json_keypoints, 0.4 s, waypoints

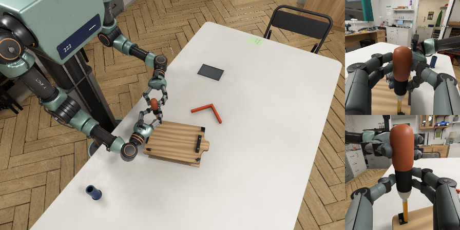R 402 23 206, -8 100 1, 100 8 0, 22, tips 0 -18 145, 12 22 146, -12 22 146. L 401 32 256, 41 -91 -6, -91 -41 0, 27, tips 0 22 145, 12 -23 146, -12 -23 146. Base. Camera 826 -446 1088, -32 46 -83, 86 50 -5
{"right": {"points": [411.3, -97.0, 204.9, 380.7, 21.0, 206.0, 422.9, 24.3, 206.1], "thumb": [0.0, -17.7, 144.9], "index": [11.5, 21.7, 146.3], "middle": [-11.5, 21.6, 146.3]}, "left": {"points": [351.2, 141.2, 263.3, 379.1, 22.3, 256.4, 422.3, 41.9, 256.5], "thumb": [0.0, 22.0, 145.1], "index": [11.5, -22.6, 145.8], "middle": [-11.5, -22.6, 146.1]}, "base": [0.0, 0.0, 0.000]}

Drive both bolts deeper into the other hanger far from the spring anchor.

{"right": {"points": [411.4, -96.8, 203.0, 388.2, 21.8, 204.3, 415.4, 23.9, 204.3], "thumb": [0.0, 13.3, 127.9], "index": [11.5, -6.8, 134.6], "middle": [-11.5, -5.4, 134.7]}, "left": {"points": [351.3, 141.5, 260.5, 385.7, 25.5, 253.7, 415.8, 39.2, 253.7], "thumb": [0.0, -9.1, 130.1], "index": [11.5, 4.3, 134.8], "middle": [-11.5, 6.2, 133.2]}, "base": [0.1, 0.1, 0.000]}
